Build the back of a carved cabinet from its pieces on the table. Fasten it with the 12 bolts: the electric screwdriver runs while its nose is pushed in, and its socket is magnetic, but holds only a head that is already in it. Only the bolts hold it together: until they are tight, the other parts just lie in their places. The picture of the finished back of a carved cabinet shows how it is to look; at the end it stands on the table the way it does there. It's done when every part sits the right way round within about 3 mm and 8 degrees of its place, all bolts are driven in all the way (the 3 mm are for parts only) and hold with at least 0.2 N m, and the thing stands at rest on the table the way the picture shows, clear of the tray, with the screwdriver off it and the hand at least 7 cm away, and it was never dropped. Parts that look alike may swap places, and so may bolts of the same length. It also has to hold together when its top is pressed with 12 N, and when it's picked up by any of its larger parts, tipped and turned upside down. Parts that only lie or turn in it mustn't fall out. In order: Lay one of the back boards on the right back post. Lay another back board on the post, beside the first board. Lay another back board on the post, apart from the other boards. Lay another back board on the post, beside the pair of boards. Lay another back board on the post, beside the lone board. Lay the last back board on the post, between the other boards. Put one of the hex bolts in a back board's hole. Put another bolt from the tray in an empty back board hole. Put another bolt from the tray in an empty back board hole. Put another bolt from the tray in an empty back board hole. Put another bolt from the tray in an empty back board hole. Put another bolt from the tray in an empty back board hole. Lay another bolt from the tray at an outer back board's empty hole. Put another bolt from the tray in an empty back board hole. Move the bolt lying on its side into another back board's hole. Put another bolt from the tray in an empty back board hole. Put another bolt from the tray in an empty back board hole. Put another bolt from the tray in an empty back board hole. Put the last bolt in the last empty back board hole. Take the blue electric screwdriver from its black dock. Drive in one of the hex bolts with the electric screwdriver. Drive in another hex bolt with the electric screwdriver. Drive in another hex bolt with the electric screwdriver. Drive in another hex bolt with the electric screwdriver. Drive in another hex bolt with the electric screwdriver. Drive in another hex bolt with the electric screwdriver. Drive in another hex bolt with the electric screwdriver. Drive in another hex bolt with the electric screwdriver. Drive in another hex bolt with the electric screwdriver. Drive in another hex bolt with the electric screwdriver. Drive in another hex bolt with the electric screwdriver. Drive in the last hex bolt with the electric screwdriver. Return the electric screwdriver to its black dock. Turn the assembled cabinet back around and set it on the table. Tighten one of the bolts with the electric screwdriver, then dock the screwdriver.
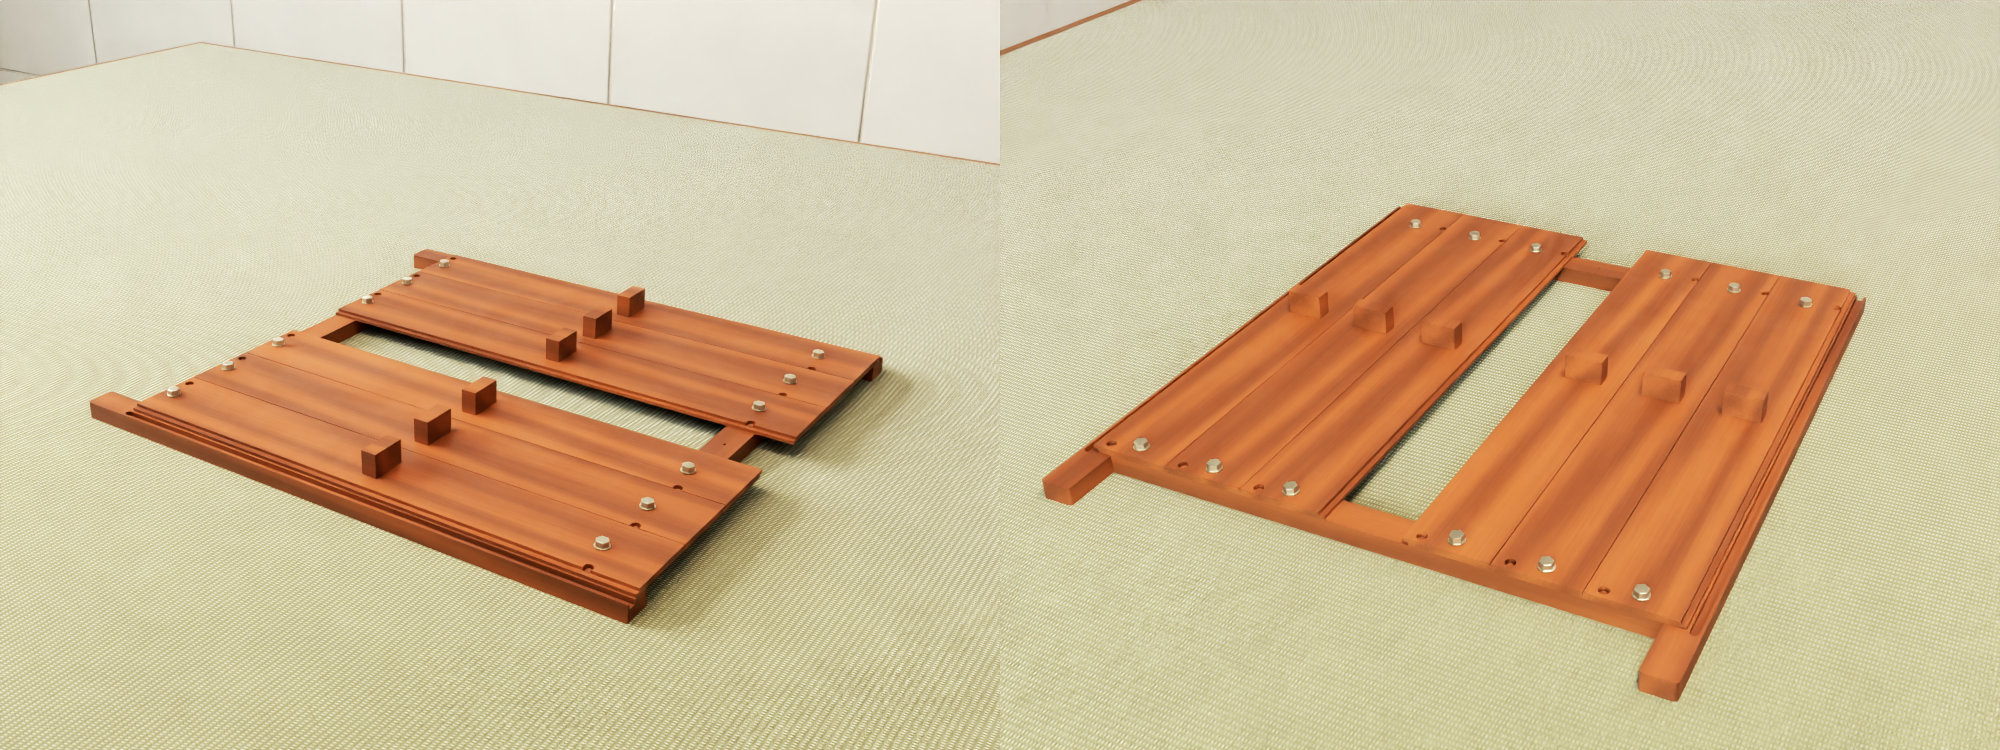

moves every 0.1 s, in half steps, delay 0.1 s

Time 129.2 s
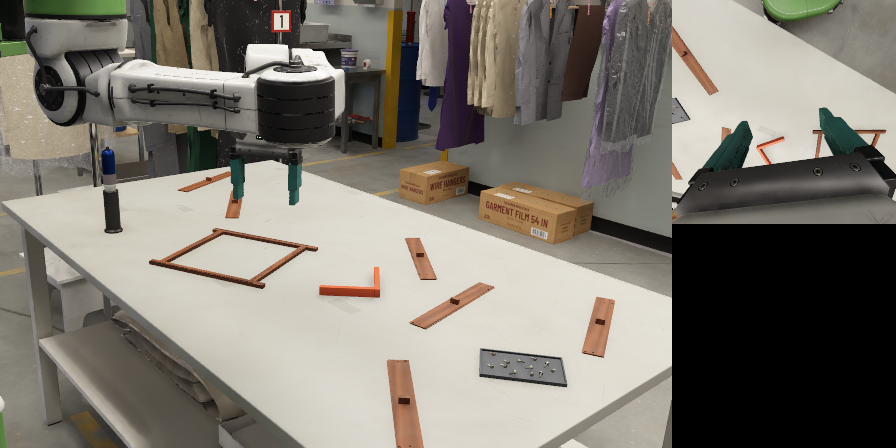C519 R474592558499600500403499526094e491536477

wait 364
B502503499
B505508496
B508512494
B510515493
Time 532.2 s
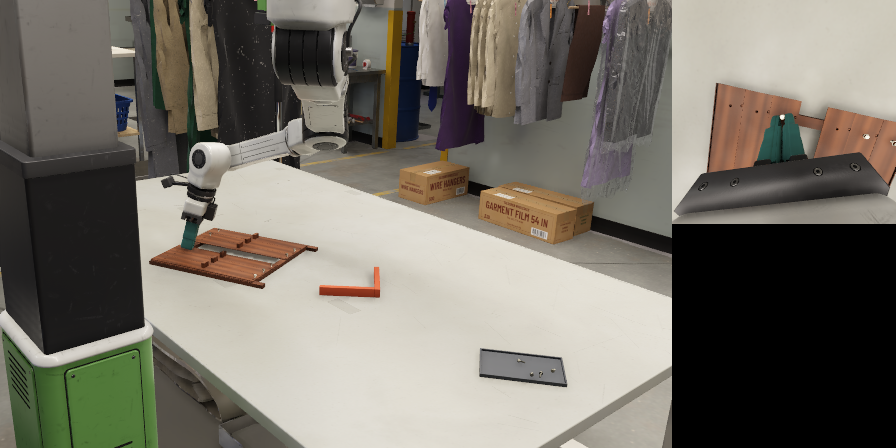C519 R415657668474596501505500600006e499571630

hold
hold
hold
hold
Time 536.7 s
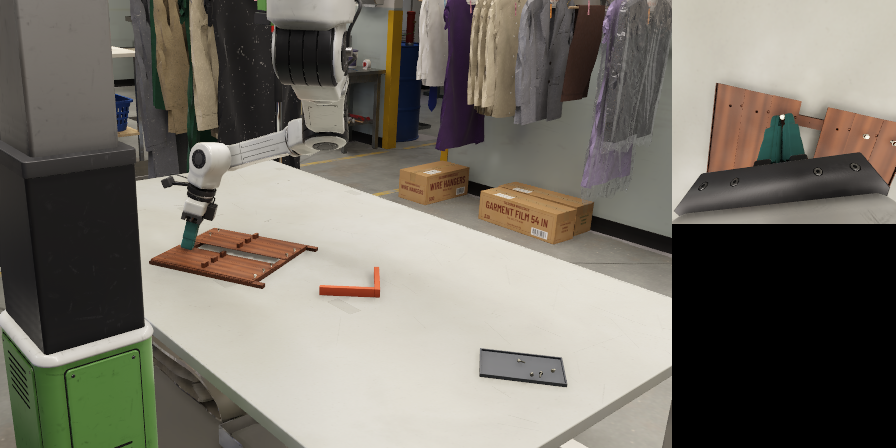C519 R415657668473596501505500600006e499571630

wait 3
R500500500500500500514
R500500500500500500504
hold
hold
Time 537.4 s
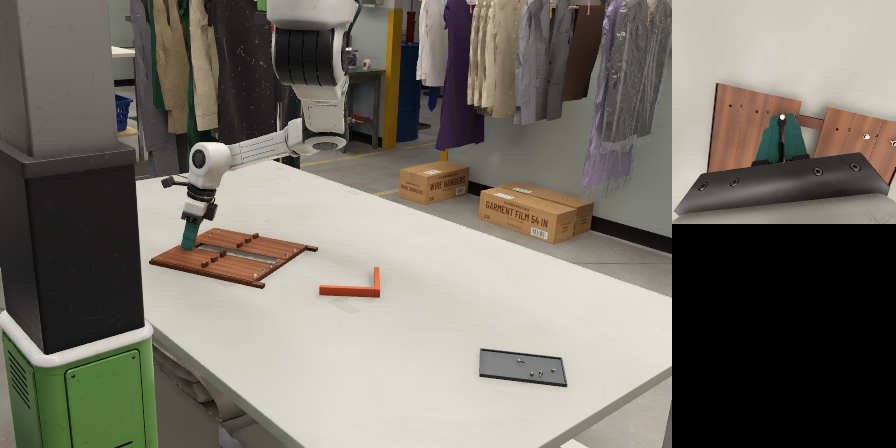C519 R415657668473596501505500600013e499571630

hold
hold
R501498498
R501492498
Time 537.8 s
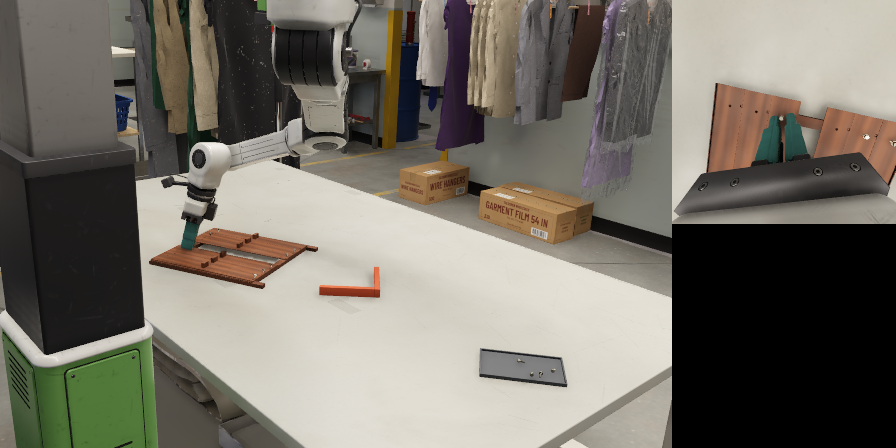C519 R415657668473596502505500600010e499571630

R505482498500502500500
R510472498
R525468499500504500500
R544470498499510497500
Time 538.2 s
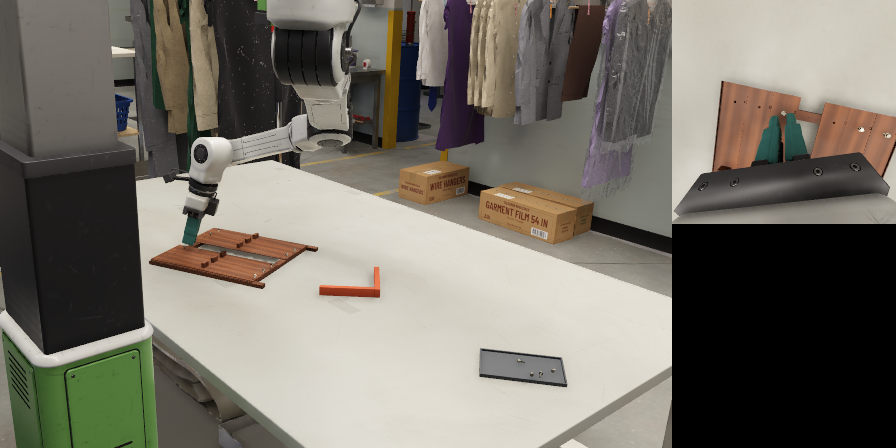C519 R417652667474596502506500600010e502569631

R567476497499514497500
R587482493499516497500
R600486493498518495500
R606490492497520494500
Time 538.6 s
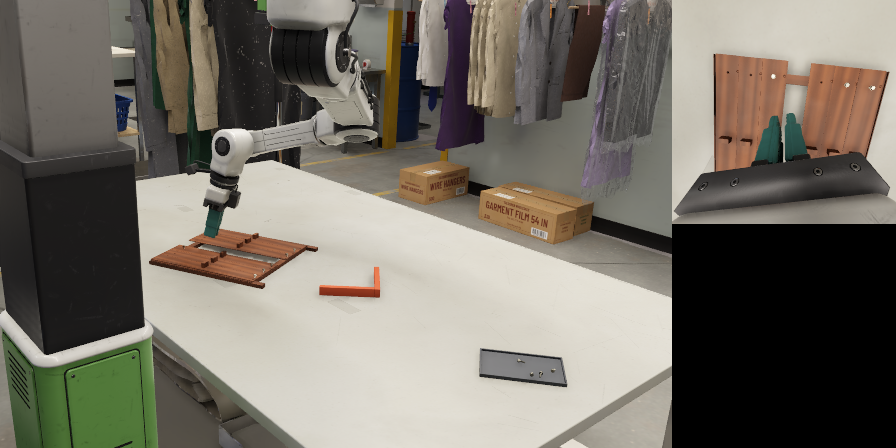C519 R433648666476597504517500599010e516566630

R609492489498522495500
R609494485498522495500
R604494482498522495500
R603494479497522494500
